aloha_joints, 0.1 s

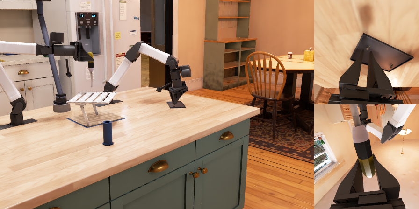R joints 66 -24 121 -2 90 0, 227 65 317, 42 91 -7, -91 42 0, 27. L joints -30 36 77 57 97 36, 438 512 31, 9 20 -98, -91 41 0, 15. Camera 1772 -1031 548, -67 70 -25, 72 69 0
[-0.518, 0.628, 1.339, 0.994, 1.701, 0.621, 0.20, 1.146, -0.427, 2.105, -0.034, 1.579, -0.004, 0.37]

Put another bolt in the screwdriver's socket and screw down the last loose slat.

[-0.519, 0.629, 1.338, 0.989, 1.701, 0.620, 0.20, 1.146, -0.426, 2.104, -0.033, 1.579, -0.004, 0.23]
